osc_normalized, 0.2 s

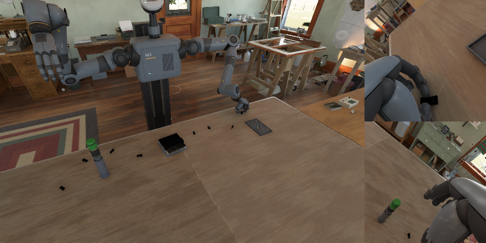R 375 -476 467, 0 0 -100, 100 0 0, 96, tips 17 -13 122, 29 106 123, 6 107 125, -18 107 121. L 366 494 1, -1 -1 -100, 5 -100 1, 2, tips 17 -32 107, 25 -56 109, 6 -45 65, -13 -42 58. Base. Camera 1181 -288 722, -74 30 -60, 38 92 -2

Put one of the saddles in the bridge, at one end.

[0.000, 0.000, 0.000, 0.000, 0.000, 0.000, -1.00, 0.000, 0.000, 0.000, 0.000, 0.000, 0.000, 0.000, 0.000, 0.000, 0.000, 0.000, 0.000, 0.000, 0.000, 0.000, 0.000, 0.000, 0.000, 0.87, -0.001, 0.013, 0.000, 0.000, -0.015, 0.001, 0.000, 0.000, 0.000, 0.000, 0.000, 0.000, 0.000, 0.000, 0.000]
